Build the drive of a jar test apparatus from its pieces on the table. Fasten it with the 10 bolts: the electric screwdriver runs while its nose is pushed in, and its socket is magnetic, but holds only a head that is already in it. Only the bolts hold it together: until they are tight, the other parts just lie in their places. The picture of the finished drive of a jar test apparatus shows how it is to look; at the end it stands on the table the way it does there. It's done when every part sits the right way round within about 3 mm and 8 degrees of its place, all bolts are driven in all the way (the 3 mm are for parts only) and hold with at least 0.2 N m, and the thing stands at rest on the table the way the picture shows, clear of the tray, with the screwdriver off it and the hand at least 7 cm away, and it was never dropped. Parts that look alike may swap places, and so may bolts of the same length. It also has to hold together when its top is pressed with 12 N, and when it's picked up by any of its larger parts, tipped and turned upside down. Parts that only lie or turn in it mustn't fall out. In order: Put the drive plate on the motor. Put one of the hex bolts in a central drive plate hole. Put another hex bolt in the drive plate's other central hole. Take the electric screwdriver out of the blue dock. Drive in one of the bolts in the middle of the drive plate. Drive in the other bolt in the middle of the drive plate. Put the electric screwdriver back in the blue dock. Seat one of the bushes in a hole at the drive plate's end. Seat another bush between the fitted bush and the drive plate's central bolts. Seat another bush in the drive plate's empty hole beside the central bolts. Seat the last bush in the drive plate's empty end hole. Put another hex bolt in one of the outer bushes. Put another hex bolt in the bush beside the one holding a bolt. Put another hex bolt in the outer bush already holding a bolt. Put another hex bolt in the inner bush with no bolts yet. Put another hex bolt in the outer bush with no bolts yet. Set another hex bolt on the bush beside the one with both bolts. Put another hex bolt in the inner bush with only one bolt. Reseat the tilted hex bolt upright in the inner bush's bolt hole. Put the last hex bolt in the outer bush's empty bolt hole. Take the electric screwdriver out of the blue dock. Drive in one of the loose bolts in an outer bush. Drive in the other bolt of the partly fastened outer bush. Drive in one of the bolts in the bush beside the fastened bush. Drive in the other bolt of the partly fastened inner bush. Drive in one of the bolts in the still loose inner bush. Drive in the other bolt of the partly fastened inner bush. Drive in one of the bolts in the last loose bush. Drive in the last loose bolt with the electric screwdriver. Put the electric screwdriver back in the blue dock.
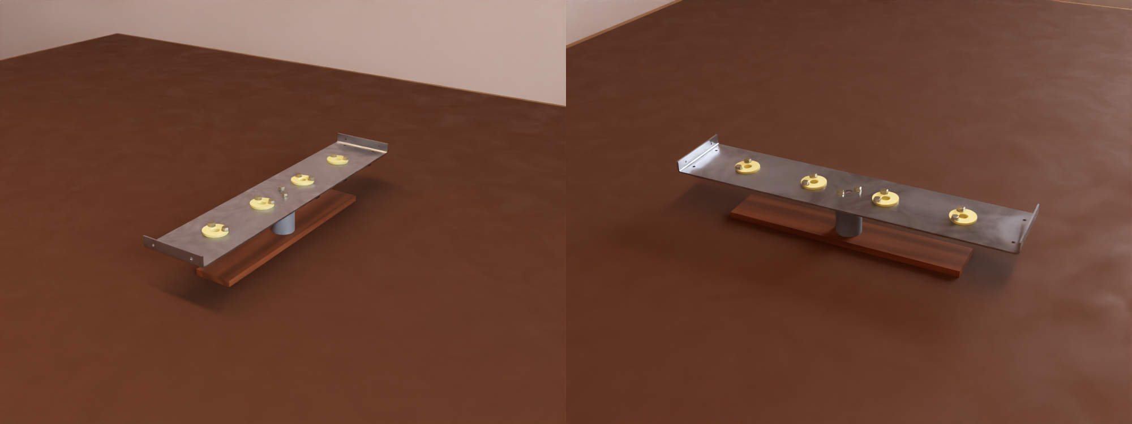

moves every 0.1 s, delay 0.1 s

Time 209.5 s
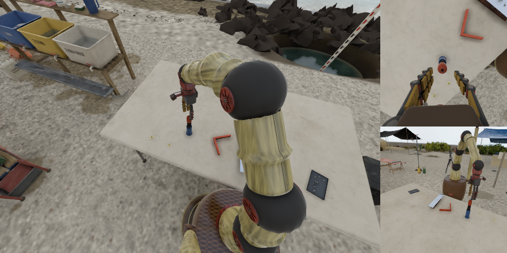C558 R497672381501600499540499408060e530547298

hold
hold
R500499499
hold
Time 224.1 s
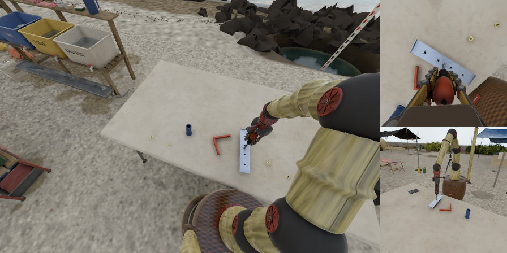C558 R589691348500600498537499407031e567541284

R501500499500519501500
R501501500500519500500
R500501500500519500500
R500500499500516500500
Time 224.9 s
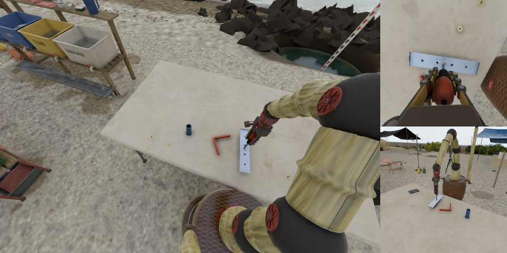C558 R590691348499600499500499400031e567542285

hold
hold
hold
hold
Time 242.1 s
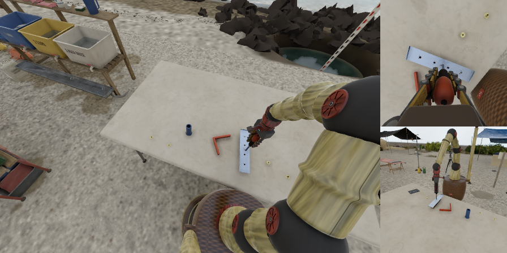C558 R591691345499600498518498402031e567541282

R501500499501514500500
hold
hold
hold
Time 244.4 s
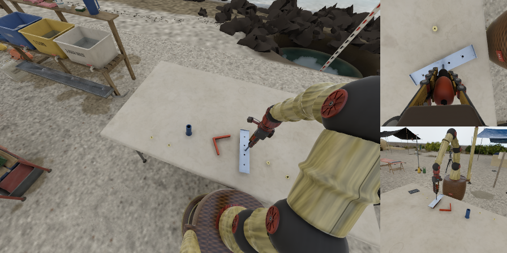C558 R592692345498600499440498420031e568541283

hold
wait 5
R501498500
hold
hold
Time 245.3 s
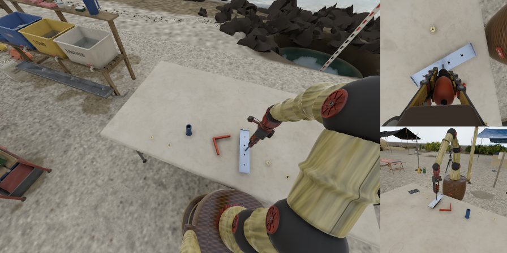C558 R592692345498600499437498422031e568541283

R501498499501500500500
hold
hold
hold
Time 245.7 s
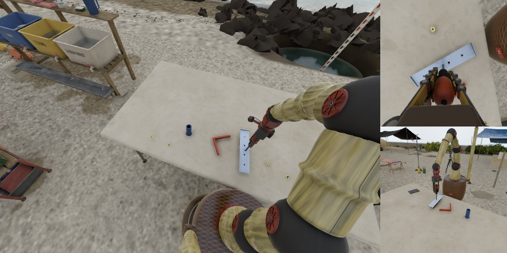C558 R592692345498600499438498422031e568541283

hold
hold
R500499499
R501501499
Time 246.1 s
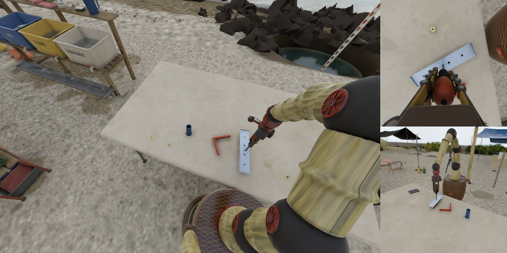C558 R592692345498600499438498422031e568541283

R501503499
R501505499
R500505499
hold
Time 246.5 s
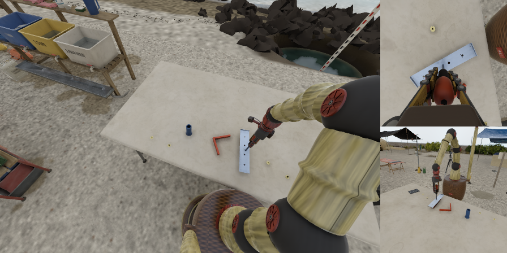C558 R592693345497600499438498422031e569542284

hold
R501503499
hold
R501504499
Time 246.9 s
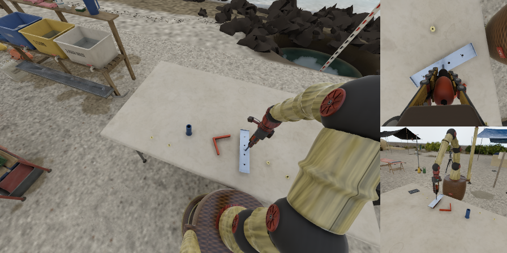C558 R592693345498600499438498422031e569542284

hold
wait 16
R500504498
hold
hold
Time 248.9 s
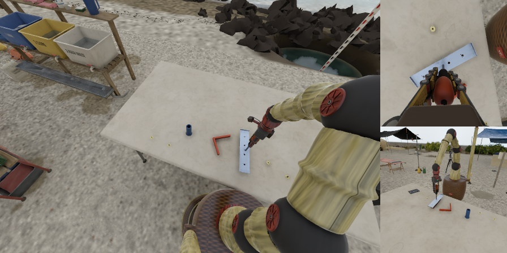C558 R592693345498600499438498422031e569542285

hold
R500501498
R500497498
R500496498
hold
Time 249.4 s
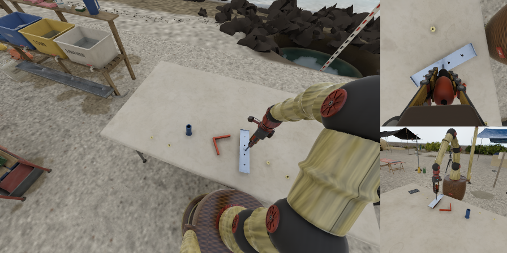C558 R592692345498600499438498422031e568542283

hold
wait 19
R500499499
R501499499
hold
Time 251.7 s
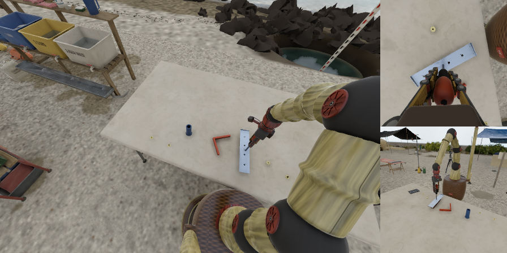C558 R592692345498600499438498422031e568541283

hold
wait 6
R501499499
hold
hold
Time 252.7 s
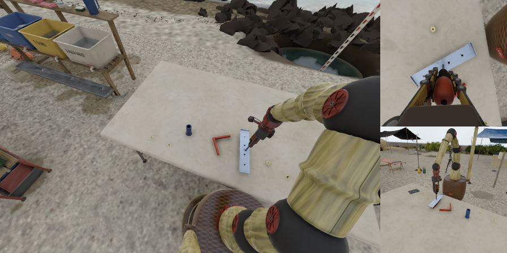C558 R592692345498600499438498422031e568541283

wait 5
R501501499
R500503499
R500505499
R500505499
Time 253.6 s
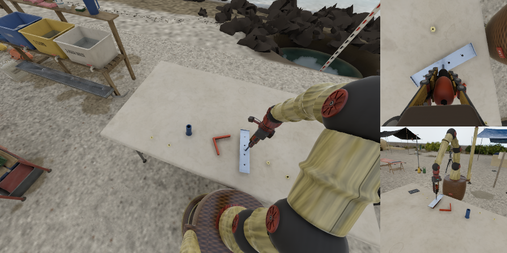C558 R592693345498600499438498422031e569542283

hold
R501503499
hold
hold
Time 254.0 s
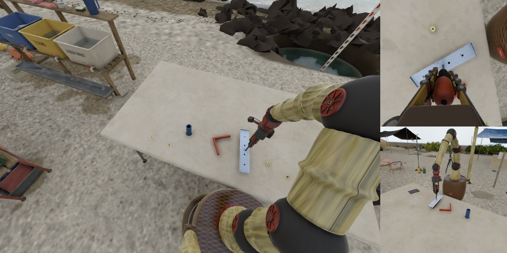C558 R592693345498600499438498422031e569542284

hold
hold
hold
R501504499
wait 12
R500504498
hold
hold
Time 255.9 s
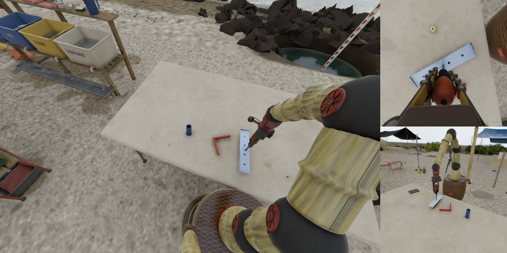C558 R593693345498600499438498422031e569542285

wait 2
R501502499
R500498498
R500496498
R500497498
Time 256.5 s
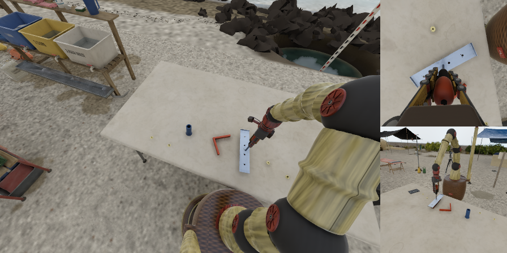C558 R592693345498600499438498422031e569542284

hold
hold
hold
hold
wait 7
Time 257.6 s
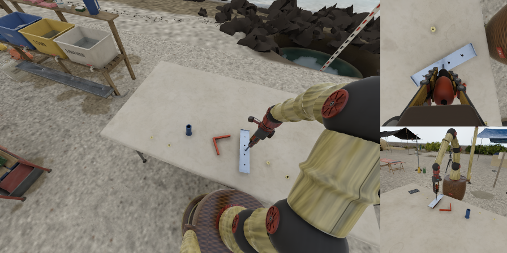C558 R592692345498600500438498422031e568541283

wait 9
R501499499
R501499500
hold
hold
hold
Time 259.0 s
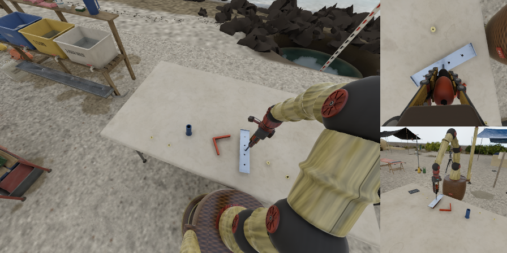C558 R592692345498600499438498422031e568542283

hold
hold
hold
hold
R501499500
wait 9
R501498500
hold
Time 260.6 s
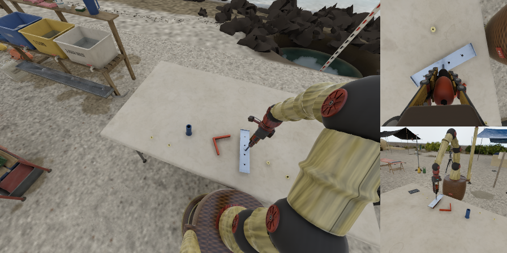C558 R593692345498600499438497422031e568542283

hold
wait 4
R500499500
R501501500
R501503500
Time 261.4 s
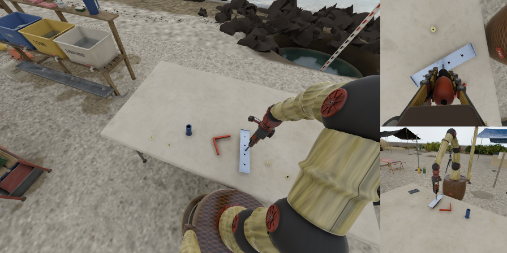C558 R593692345498600498438497422031e568542284

R501505499
R500505499
hold
hold
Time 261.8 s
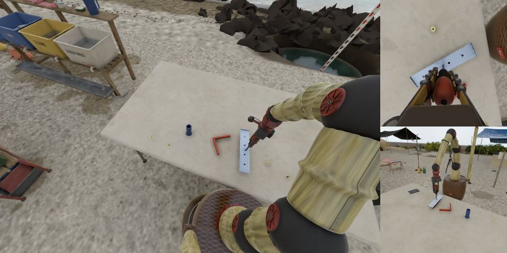C558 R593693345498600499438497422031e569542285

hold
hold
R500504499
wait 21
R500501498
R500497497
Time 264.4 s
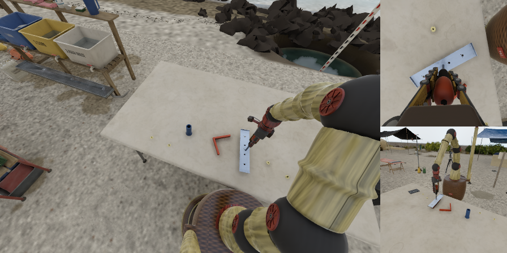C558 R593693346498600498438497422031e569542285

R500496497
hold
hold
hold
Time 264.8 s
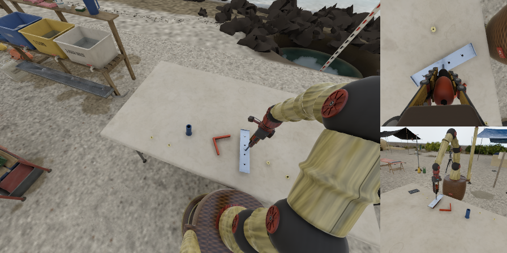C558 R592692345498600500438498422031e568542283

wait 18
R500499499
hold
R501498500
hold
hold
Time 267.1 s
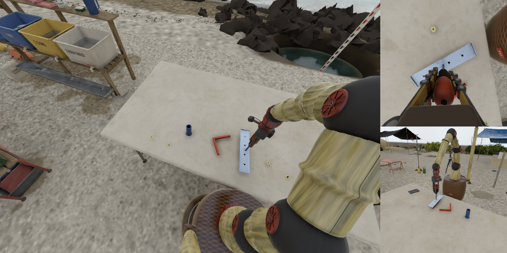C558 R593692345498600499438498422031e568541283

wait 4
R500499499
R500501499
R500503499
R500505499
R500505499
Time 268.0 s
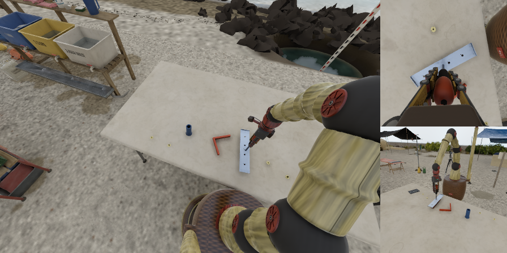C558 R593693345498600499438498422031e569542284

R500504499
hold
hold
R500504499
hold
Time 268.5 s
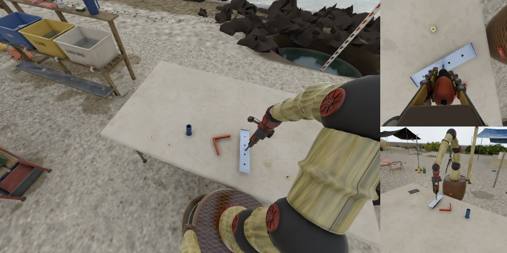C558 R593693345498600499438498422031e569542285

hold
hold
R500504498
hold
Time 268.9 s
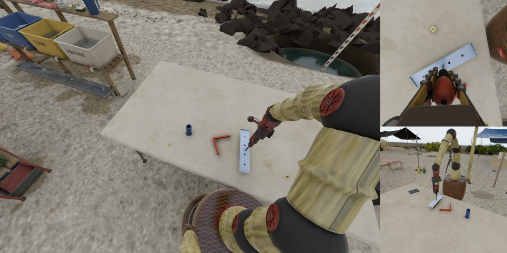C558 R593693346498600499438498422031e569542285

hold
hold
hold
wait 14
R500499498501500500500
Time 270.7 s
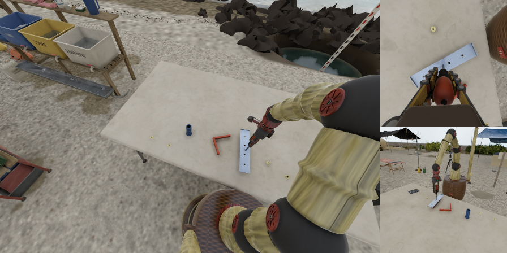C558 R593693346498600499438498422031e569542285

R501496498
R501496498
hold
R500499499
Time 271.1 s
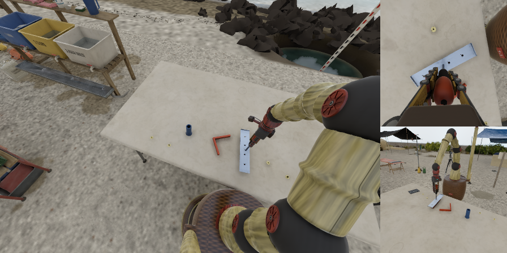C558 R593692345498600499438498422031e568542283

hold
hold
hold
hold
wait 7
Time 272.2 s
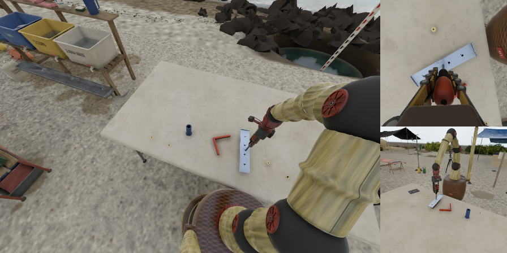C558 R593692345498600500438498422031e568542283

hold
hold
hold
hold
hold
hold
hold
R501498499
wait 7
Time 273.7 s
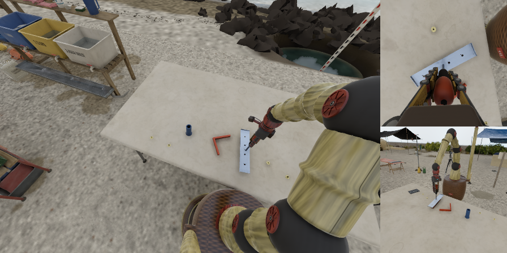C558 R593692345498600500438498422031e568541283

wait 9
R501499499
R501500499
R501502499
R501504499
R501505499
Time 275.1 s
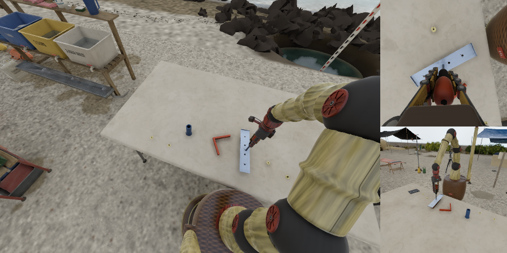C558 R593693345497600500438498422031e569542283

R500504499
hold
R500503499
hold
